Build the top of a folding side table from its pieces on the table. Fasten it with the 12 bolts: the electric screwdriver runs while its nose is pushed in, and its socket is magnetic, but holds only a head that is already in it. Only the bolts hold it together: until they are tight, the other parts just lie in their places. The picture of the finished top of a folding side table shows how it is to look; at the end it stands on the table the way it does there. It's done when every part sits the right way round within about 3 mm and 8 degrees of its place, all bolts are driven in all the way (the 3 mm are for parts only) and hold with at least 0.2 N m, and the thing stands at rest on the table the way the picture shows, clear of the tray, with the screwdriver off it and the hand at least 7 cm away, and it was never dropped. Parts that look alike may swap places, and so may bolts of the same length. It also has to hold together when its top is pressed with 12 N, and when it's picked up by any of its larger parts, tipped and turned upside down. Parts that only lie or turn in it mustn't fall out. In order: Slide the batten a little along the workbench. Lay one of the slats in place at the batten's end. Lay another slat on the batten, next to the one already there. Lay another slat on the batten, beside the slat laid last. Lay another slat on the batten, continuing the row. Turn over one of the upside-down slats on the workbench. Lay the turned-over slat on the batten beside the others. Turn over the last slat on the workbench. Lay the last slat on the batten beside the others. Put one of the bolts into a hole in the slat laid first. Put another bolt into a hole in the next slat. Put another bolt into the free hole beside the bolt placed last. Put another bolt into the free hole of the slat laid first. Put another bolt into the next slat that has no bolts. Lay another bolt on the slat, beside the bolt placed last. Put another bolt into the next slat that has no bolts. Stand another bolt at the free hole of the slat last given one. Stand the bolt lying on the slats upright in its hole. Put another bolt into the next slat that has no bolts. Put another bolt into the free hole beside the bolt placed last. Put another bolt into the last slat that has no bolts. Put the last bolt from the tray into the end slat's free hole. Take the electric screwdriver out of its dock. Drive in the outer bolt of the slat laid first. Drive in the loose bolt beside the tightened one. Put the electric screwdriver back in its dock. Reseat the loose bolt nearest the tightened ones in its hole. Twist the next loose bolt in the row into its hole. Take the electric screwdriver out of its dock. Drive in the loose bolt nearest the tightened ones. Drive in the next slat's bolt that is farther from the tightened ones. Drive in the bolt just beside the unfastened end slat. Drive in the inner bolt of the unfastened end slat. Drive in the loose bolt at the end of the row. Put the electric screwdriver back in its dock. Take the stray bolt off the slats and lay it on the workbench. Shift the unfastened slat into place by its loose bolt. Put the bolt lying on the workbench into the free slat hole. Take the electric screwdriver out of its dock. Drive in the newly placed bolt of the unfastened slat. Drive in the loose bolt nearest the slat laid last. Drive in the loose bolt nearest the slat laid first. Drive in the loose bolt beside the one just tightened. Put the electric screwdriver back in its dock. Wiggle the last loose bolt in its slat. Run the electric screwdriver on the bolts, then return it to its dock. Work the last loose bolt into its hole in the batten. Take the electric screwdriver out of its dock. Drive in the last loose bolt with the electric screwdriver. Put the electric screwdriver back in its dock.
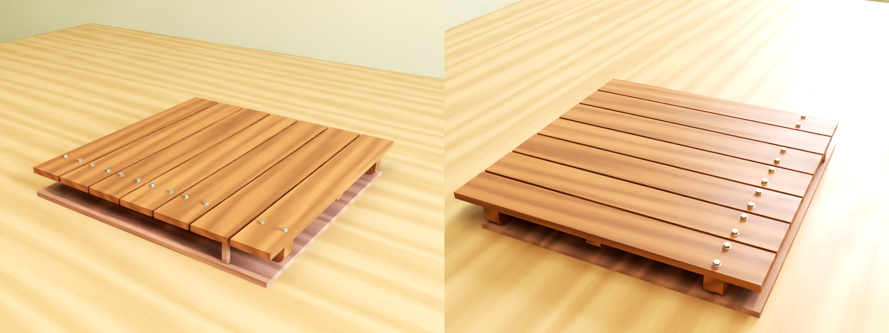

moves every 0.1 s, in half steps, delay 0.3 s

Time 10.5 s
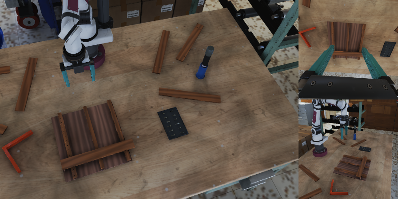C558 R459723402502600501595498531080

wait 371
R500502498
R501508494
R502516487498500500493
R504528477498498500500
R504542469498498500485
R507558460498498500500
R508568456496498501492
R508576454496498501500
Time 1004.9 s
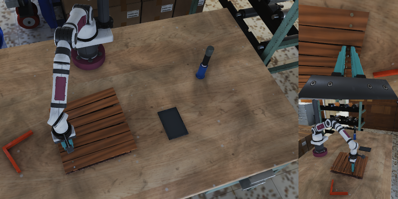C558 R444789366499600499407499463013

hold
hold
hold
hold
hold
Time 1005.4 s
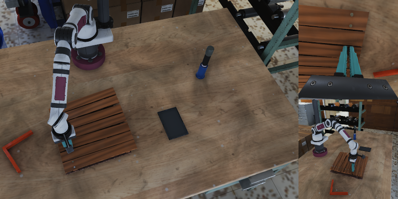C558 R444789366499600499407499464006

hold
hold
hold
hold
hold
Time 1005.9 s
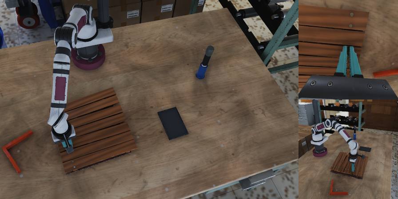C558 R444789366499600499407499464006

hold
hold
hold
hold
R500498500
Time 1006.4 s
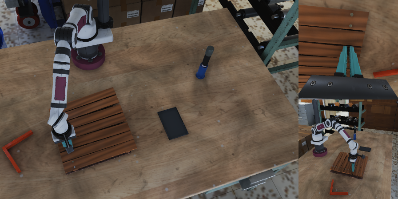C558 R444789366499600499407499464006

hold
R500496500
R500496500
R500496500
hold
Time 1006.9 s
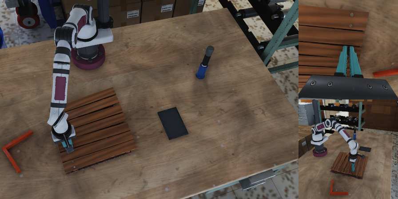C558 R444788366499600499407498464006

hold
hold
hold
hold
hold
hold
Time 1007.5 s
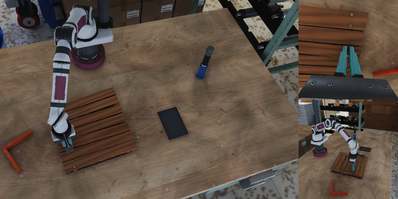C558 R444788366499600499407499464006

hold
hold
hold
hold
hold
hold
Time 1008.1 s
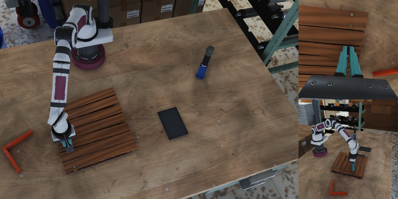C558 R444788366499600499407499464006

hold
hold
hold
hold
hold
hold
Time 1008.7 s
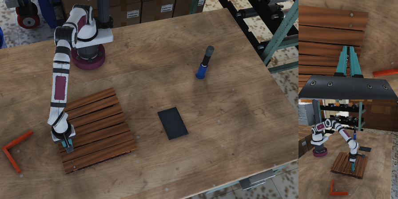C558 R444788366499600499407499464006

hold
hold
hold
hold
hold
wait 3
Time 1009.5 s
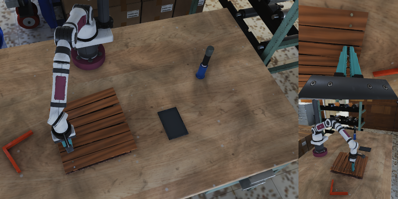C558 R444788366499600499407499464006

hold
hold
hold
hold
hold
hold
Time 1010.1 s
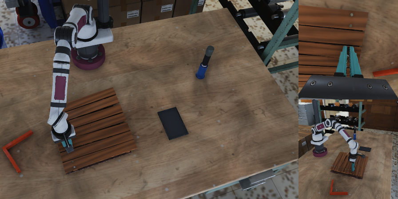C558 R444788366499600499407499464006

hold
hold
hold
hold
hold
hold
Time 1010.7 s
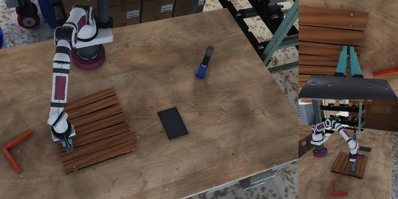C558 R444788366499600499407499464006

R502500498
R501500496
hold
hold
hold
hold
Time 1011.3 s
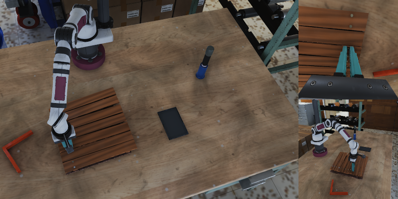C558 R444788366499600500407499464007

hold
hold
hold
hold
hold
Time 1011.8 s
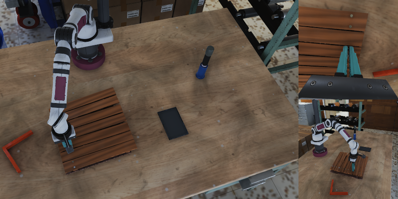C558 R444788366499600499407499464005

hold
R500500500500482500500
R500500500500446500500
R500500502500418500500
R500500502500408500500
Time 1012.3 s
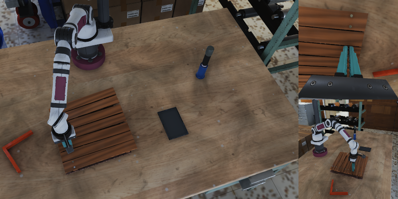C558 R444788366499600499409499459005

R500500500500408500500
R500500500500408500500
R500500500502408500500
R500500500502406500500
R500500500500406500500
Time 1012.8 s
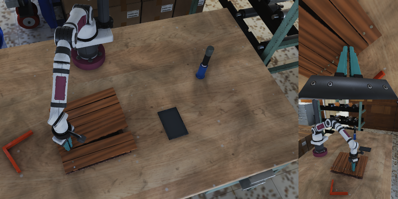C558 R443788366500600498468498405005

R500500500500408500500
R500500500500408500500
R500500498500408500500
R500498498500406500500
R500500500500406500500
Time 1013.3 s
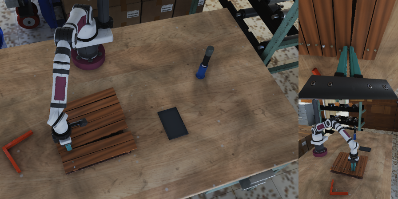C558 R443788365502600499552499415005

R500500500500408500500
R500502502500408500500
R500500500500500500500
hold
R500502500502536500500
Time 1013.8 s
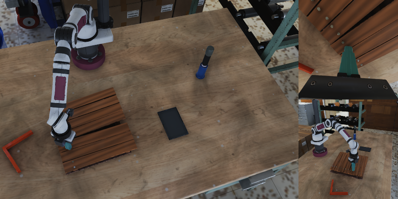C558 R443787364502600499599498484000

hold
hold
hold
hold
hold
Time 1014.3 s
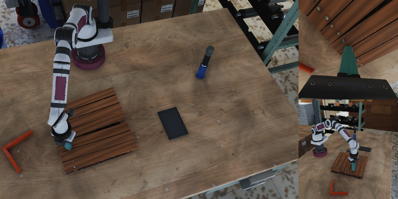C558 R443788365502600500595498468000

hold
hold
hold
hold
hold
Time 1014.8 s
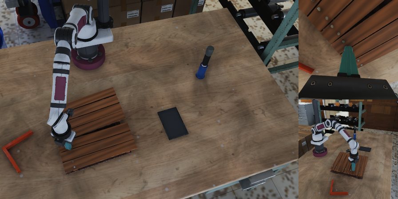C558 R443787365502600500595498468000

hold
hold
hold
hold
hold
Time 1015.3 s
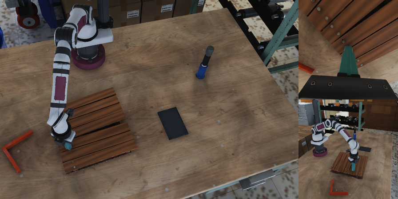C558 R444787365502600500595498468000

hold
hold
hold
hold
hold
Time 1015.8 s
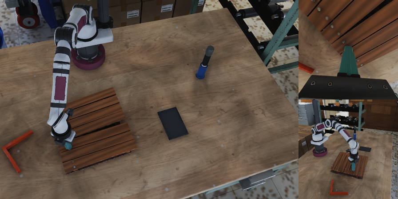C558 R443787365502600500595498468000

hold
hold
hold
hold
hold
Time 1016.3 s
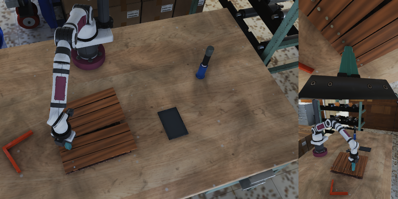C558 R444787365502600500595498468000

hold
hold
hold
hold
hold
